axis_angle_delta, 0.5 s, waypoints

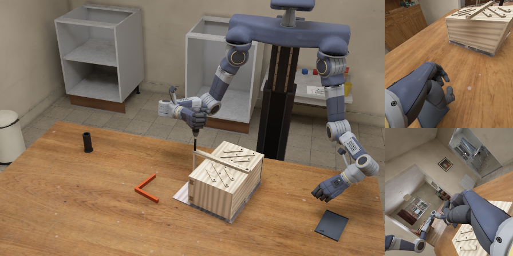R 406 -240 354, -26 96 3, 96 26 13, 0, tips 35 64 103, 20 39 67, 5 37 67, -9 33 63, -22 31 60. L 459 243 87, -30 -30 -91, -71 71 0, 4, tips 17 -33 107, 18 -61 108, 7 -43 74, -10 -40 66, -22 -39 59. Base. Camera 1864 79 1230, -81 -23 -53, -28 96 2

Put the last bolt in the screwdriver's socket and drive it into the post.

right position: 0.0 0.1 2.2; rotation: 0.51 0.13 0.85 0.6; thumb: -0.1 0.0 0.0; index: 0.1 0.6 -0.8; middle: 0.0 0.7 -0.7; ring: -0.1 1.0 -1.0; little: -0.1 1.0 -1.4
left position: 0.0 0.0 0.0; gripper: 0.4; thumb: 0.0 0.0 0.0; index: 0.0 0.0 0.0; middle: 0.0 0.0 0.0; ring: 0.0 0.0 0.0; little: 0.0 0.0 -0.1
base: 0.0 0.0 0.0
